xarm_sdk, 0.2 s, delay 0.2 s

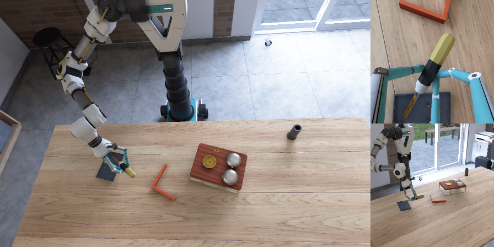R 585 -228 817, 27 32 -91, 76 -65 0, 19, tips 0 -24 199, 5 11 195, -3 11 195. Base. Camera 908 167 1808, -49 -9 -86, -2 100 -9
arm.set_servo_cartesian([585.0, -227.9, 817.4, -179.8, -25.0, 49.2])
arm.set_gripper_position(90)
arm.move_thumb(0.0, -23.7, 198.6)
arm.move_index(4.6, 10.9, 195.1)
arm.move_middle(-3.0, 11.1, 195.0)
base.move(0.0, 0.0, 0.0)

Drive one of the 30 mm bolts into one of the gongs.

arm.set_servo_cartesian([579.1, -236.6, 811.8, -179.9, -25.5, 48.8])
arm.set_gripper_position(95)
arm.move_thumb(1.0, 9.2, 186.6)
arm.move_index(-16.3, -10.1, 182.2)
arm.move_middle(16.9, -10.9, 182.0)
base.move(-0.1, 0.0, 0.0)
